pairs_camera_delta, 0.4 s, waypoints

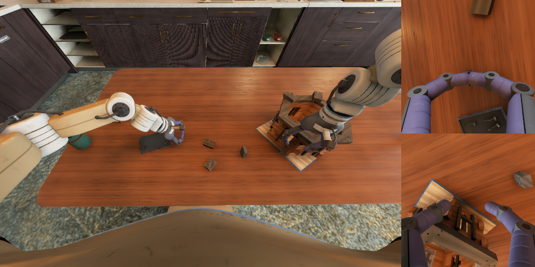R 339 40 470, 0 57 82, -92 -31 21, 48, tips 0 -33 146, 0 32 147. L -82 3 639, 43 22 87, -9 97 -21, 0, tips 0 7 129, 0 -5 130. Base. Head 0 55. Camera 581, 0 -57 -82

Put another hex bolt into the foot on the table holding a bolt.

R: position x=+0 y=+0 z=+0 grip=+1 thumb thumb_x=+0 thumb_y=-1 thumb_z=+0 index index_x=+0 index_y=+0 index_z=+0 | L: position x=+64 y=+6 z=-11 rotation rx=-3.7 ry=+5.9 rz=-25.7 grip=+1 thumb thumb_x=+0 thumb_y=-3 thumb_z=-2 index index_x=+0 index_y=+3 index_z=-2 | base forward=+0 left=+0 turn_left=+0.0 | head pan=+0.1 tilt=+0.0
